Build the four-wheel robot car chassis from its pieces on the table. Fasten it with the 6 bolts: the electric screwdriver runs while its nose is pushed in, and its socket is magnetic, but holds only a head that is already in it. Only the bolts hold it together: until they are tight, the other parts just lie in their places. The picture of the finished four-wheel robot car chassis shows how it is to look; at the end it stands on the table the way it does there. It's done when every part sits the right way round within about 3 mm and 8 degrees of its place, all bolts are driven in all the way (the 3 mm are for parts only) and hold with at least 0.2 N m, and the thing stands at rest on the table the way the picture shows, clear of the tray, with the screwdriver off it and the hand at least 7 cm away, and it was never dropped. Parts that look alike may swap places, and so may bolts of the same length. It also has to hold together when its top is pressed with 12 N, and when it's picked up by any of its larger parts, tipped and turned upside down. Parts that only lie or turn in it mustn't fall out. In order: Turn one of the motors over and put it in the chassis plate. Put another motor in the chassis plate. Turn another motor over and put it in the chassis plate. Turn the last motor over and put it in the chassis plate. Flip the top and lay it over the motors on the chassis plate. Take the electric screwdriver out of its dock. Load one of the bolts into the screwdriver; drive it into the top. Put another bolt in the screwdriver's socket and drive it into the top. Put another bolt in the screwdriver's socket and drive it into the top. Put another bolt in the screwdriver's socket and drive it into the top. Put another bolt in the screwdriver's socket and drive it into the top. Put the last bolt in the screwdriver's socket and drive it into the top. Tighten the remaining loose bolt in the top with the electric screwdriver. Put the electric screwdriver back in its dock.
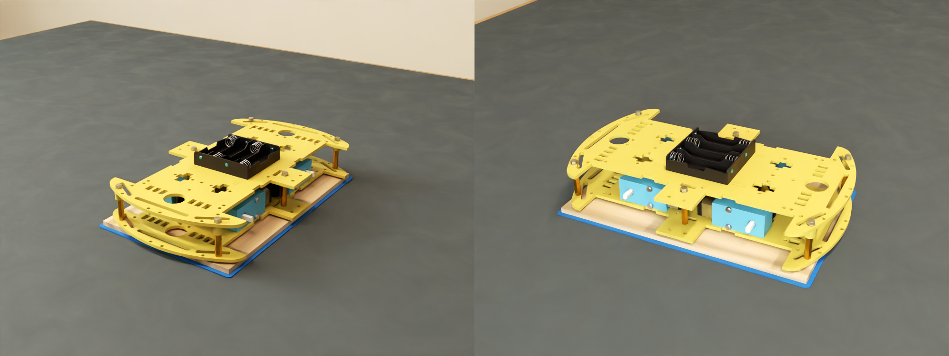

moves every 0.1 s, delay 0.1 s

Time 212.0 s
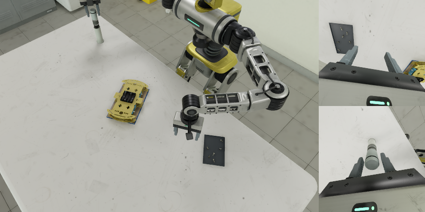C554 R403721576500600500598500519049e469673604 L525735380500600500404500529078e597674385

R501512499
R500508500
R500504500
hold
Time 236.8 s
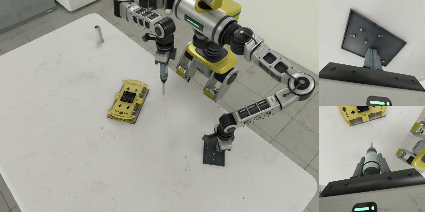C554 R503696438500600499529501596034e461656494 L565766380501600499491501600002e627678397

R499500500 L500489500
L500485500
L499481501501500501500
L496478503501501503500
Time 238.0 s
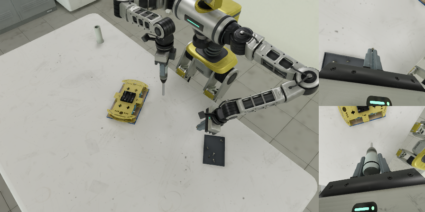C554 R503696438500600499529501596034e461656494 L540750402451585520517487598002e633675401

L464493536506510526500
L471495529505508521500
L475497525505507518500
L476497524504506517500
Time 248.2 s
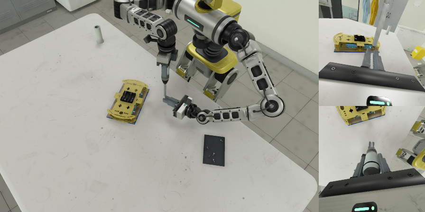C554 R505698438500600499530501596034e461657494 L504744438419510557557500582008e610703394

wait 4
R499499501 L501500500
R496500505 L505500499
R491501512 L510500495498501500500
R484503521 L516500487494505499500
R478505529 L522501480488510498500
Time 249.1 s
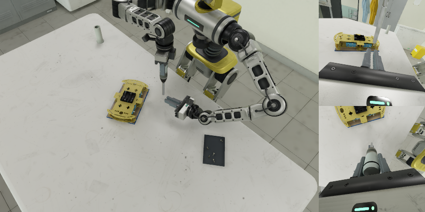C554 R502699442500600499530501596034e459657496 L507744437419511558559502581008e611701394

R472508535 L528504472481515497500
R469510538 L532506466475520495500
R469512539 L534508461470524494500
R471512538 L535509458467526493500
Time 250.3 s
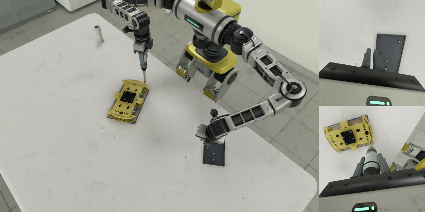C554 R480712472500600500530500596034e440669531 L550754381493598520591514460008e619680392

L519510469480516496500
L512513481487511497500
L506512490
L502510497498502499500
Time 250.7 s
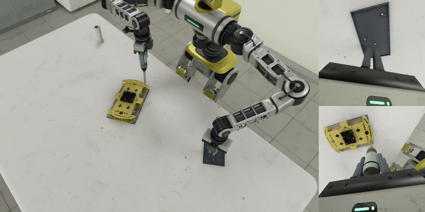C554 R480712472500600500530500596034e440669531 L555758371499600500583501444008e621680393

L500506500
hold
hold
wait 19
L502502501
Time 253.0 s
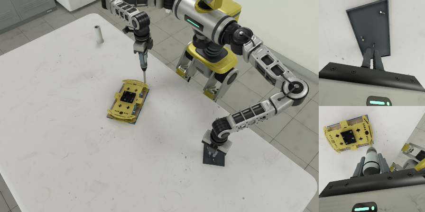C554 R480712472500600500530500596034e440669531 L556760371499600499582500443008e620680393

L505508505
L508512509
L506512507
L503509504
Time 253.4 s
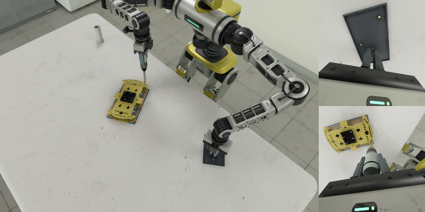C554 R480712472500600500530500596034e440669531 L558763373499600499582500443008e621680394

L501507502
L500505501
hold
hold
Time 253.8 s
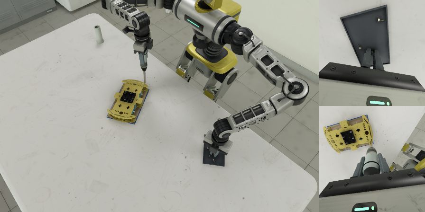C554 R480712472500600500530500596034e440669531 L558766374499600499582500443008e621681394

L499502500500500500497
hold
hold
hold
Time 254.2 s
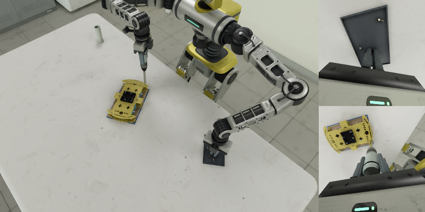C554 R480712472500600500530500596034e440669531 L558766374500600499582500443006e621681394

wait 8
L500501500
L500499500
L502497501
L508496504
L513498506
L510502504
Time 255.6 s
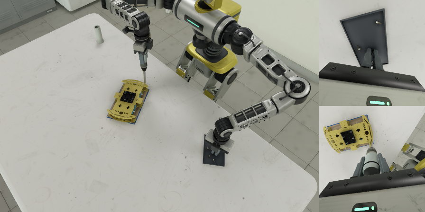C554 R480712472500600500530500596034e440669531 L561765375499600499582500443006e624679395

L504504501500500500503
hold
L500501500
hold
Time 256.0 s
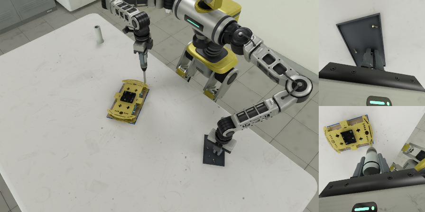C554 R480712472500600500530500596034e440669531 L562766376499600499582500443008e625679396

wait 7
L500498500
L500494500
L498489496
L493486489
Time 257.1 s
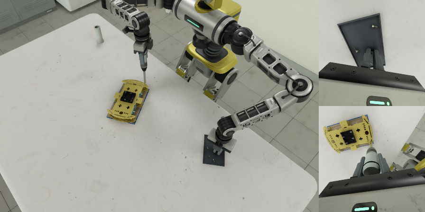C554 R480712472500600500530500596034e440669531 L562764376500600499582500443009e625679396

L492489489
L496495494
hold
L500500500
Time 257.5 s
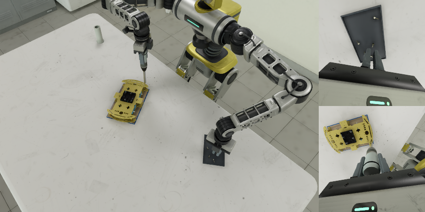C554 R480712472500600500530500596034e440669531 L560760372500600499582500443009e624679395

hold
hold
L500500500
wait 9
L501503501500499500500
R501499499 L502510503500497500500
R502500498 L503513504501497500500
L502510503
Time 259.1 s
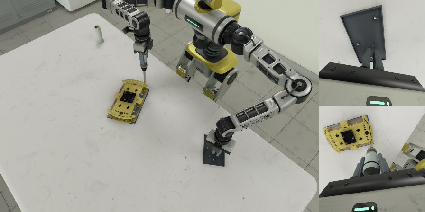C554 R480712472500600500530500596034e440669531 L560762373499600499583500445009e623680395

R500501500 L500506501
R499504500 L500504501
R499504500 L500503500
R500502500
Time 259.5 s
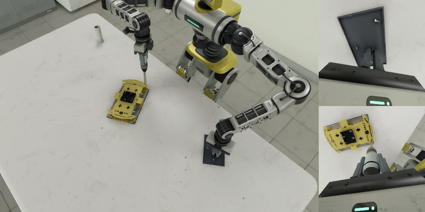C554 R480714471500600500530500596034e440669531 L561766374500600500584500446009e623680395

hold
hold
L500501500499500500497
L500501499
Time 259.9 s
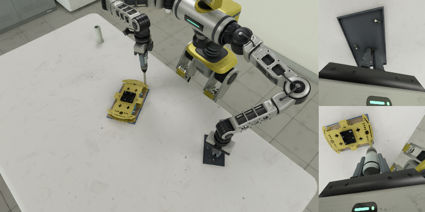C554 R480714472500600500530500596034e440670531 L561766373500600500584500446009e623680395

hold
L500501499500500500497
hold
hold
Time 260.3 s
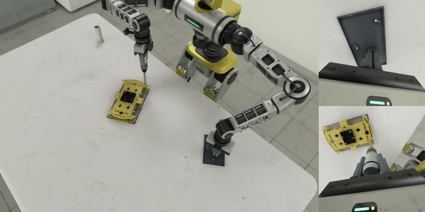C554 R480714472500600500530500596034e440670531 L561766373500600499584500446002e623680395

L500501500500500500507
hold
hold
L500501500500500500507
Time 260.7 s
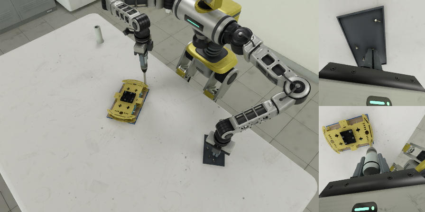C554 R480714472500600500530500596034e440670531 L561766373500600499584500446002e623680395

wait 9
R500500500
R500501500
R500503500
R500503500
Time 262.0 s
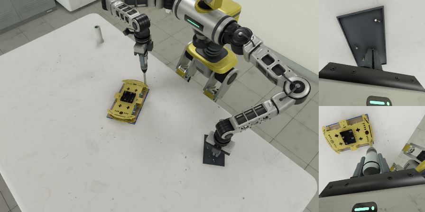C554 R480715472500600500530500596034e440670531 L561766373500600499584500446002e623680394

R500504500
R500503500
hold
hold
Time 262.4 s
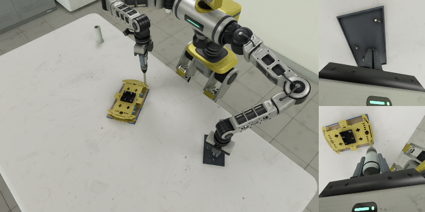C554 R480715472500600500530500596034e440670531 L561766373500600499584500446002e623680394

hold
hold
Re500509499
hold
R500503499
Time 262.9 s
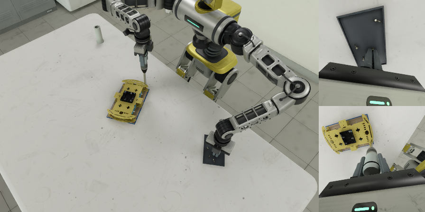C554 R480715472500600500530500596034e440671531 L561766373500600499584500446002e623681395

R500504499
hold
R500504500
R500504500
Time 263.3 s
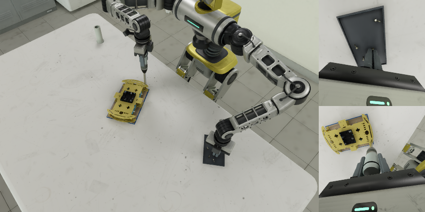C554 R480715472500600500530500596034e440672530 L561766373500600499584500446002e623681395

R500505500
hold
hold
hold
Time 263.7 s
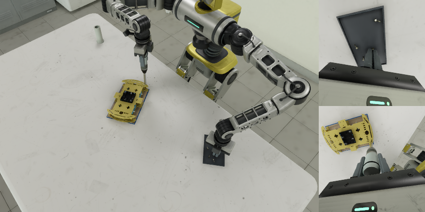C554 R480716472500600500530500596034e440672530 L561766373500600499584500446002e623681395

R500505500
hold
hold
hold
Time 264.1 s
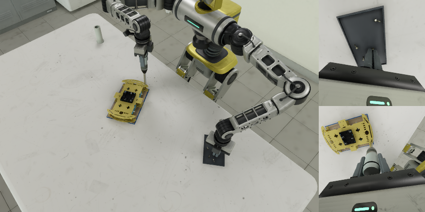C554 R480716472500600500529500596034e440672530 L561766373500600499584500446002e623681395

hold
hold
hold
hold
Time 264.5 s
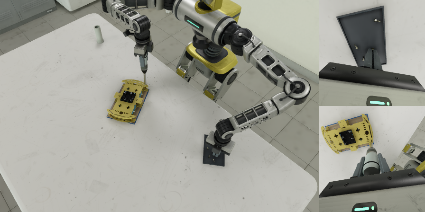C554 R480716472500600500529500596034e440672530 L561766373500600499584500446002e623681395

R500503500
R500502500
R500501500
hold
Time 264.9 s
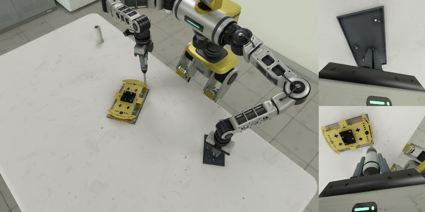C554 R480716472500600500529500596034e440672530 L561766373500600499584500446002e623681395

hold
R500501499
hold
hold
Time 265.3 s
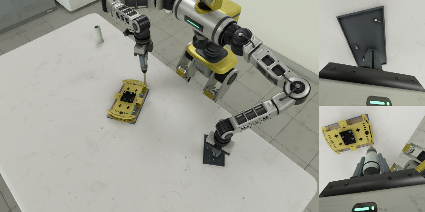C554 R480716471500600500530500596034e440672530 L561766373500600499584500446002e623681395

R500502500
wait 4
Re501522496
R500500500 Le500500500
R500497500
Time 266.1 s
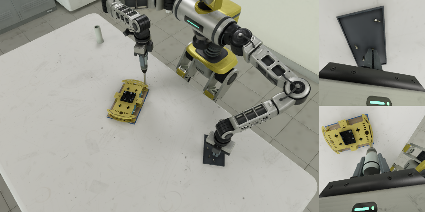C554 R480716472500600500529500596034e440675530 L561766373500600499584500446002e623682395

R500494500e500489502
R500493500
R499493499
Re500495501
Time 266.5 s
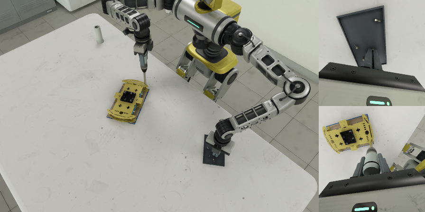C554 R480713472500600500530500596034e440674530 L561766373500600499584500446002e623681395

hold
hold
hold
hold
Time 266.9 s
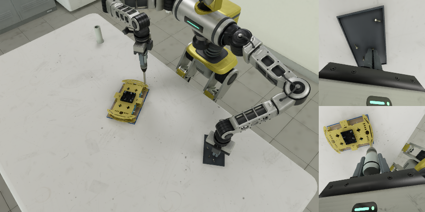C554 R480713471500600500530500596034e440673530 L561766373500600499584500446002e623682395

hold
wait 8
R501498500 L501500500
R501495500 L501498500
R501491499e501488500 L500494500
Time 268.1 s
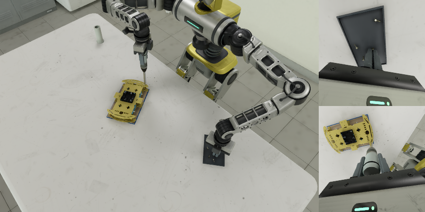C554 R480713471500600500530500596034e440673530 L561766373500600499584500446002e623682395

R504486495e502480496 L499488500
R508483490 L499483500
R515482481 L498480502502498501500
R521482473 L495479507505496501500
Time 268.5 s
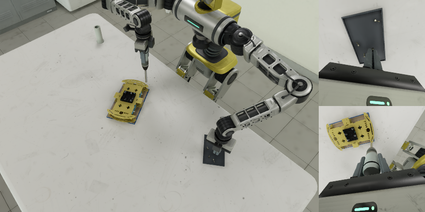C554 R482707468500600500530500595034e441667528 L560760373499600500584500446002e624680395

R526482466e518477462 L489481515509493502500
R528484462e523472462 L481486525515489503500
R529486461 L473491535522483504500
R529488462 L468494540527479506500
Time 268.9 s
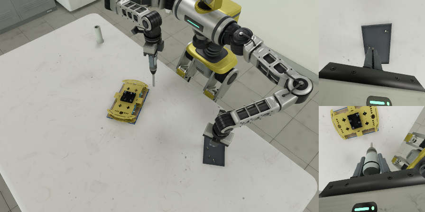C554 R493700453500600500530500596034e449658512 L554753382495598517590511459002e624679395

R524489466 L464494543530478507500
R519492473 L461493545531477507500
R512496483 L459494546531476507500
R506499491 L460495546530476507500
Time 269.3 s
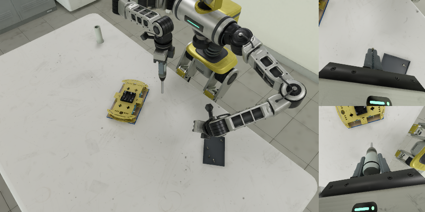C554 R503697440500600500530500596034e459654497 L539750401475582552596529500002e619683392

R502499497 L460494544530476507500
L459492542531476507500
R500499500 L458492541531476507500
L459492540530476507500e491520500
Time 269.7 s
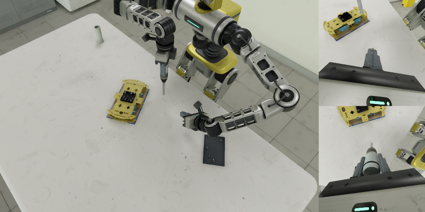C554 R504697438500600500530500596034e461654495 L520747422444545570583524551002e615690392

L462493537528477507500
L466496532526480506500
L473498526521484504500
L481499518514488503500
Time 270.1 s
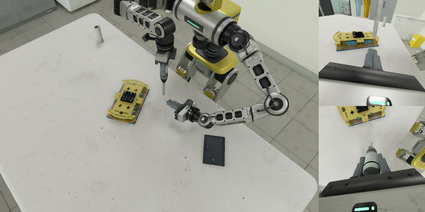C554 R504697438500600500530500596034e461654495 L506745435424516563564506576002e611699393

L491499509507493502500
hold
hold
hold
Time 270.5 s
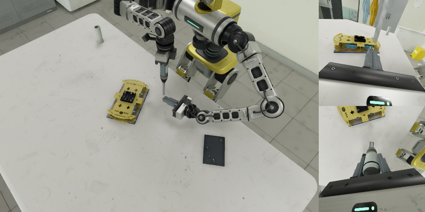C554 R504697438500600500530500596034e461654495 L503744438418509557557500582002e611706396

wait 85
R500500500
R501504500
R501509500
R501509500
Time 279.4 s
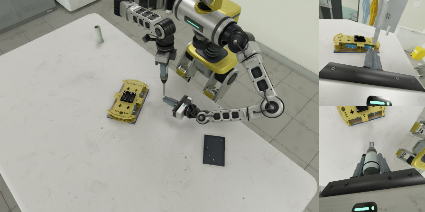C554 R504699438500600500530500596034e461655495 L503744438419509557557500582002e611706396

R501507501
R501506500
R500507500
R500507500
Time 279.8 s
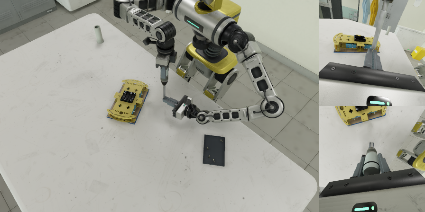C554 R504701438500600500530500596034e461657495 L503745438418509557557500582002e611706396

R499508502 L499497501500500501507
hold
R499505501
hold
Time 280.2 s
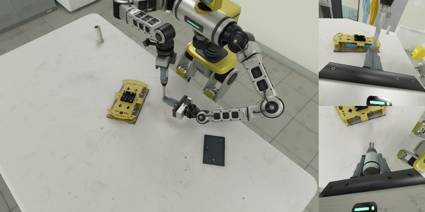C554 R504703439500600499529501596034e460658495 L503745439419510557557500582003e611706396

R500504500 L500497500501500501507
hold
R500503500
hold
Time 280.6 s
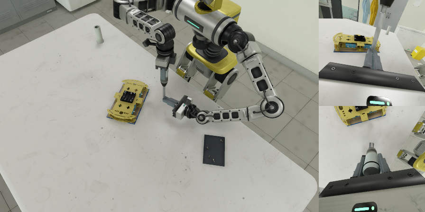C554 R504703438500600500530500596034e460658495 L503745439418509557557500582003e611706396

R500499500 L500500500500500500500
hold
R500501500500500500500
hold
